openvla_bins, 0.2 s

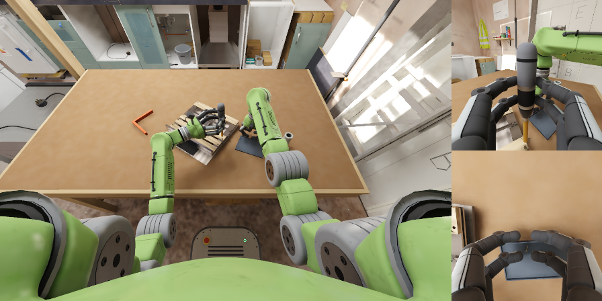R 136 -82 832, 3 48 88, 92 34 -21, 14, tips 18 -16 131, 18 14 131, -18 14 131, -18 -14 131. L -22 -138 669, 87 -43 26, 50 74 -46, 23, tips 19 19 146, 18 -20 146, -18 -20 146, -18 19 145. Base. Head 0 58. Camera 1447, 0 -53 -85

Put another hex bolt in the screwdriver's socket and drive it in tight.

128 128 129 128 128 128 25 128 127 128 128 128 128 128 128 128 128 128 128 128 128 128 128 128 128 17 128 128 128 128 128 128 128 128 128 128 128 128 128 128 128 128 128
